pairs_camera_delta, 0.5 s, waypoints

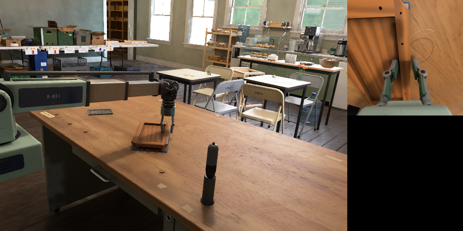R -34 74 1504, -6 95 31, 100 6 -2, 36. Base. Camera 578, 6 -95 -31

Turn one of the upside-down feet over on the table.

position x=+1 y=-23 z=-7 grip=-1
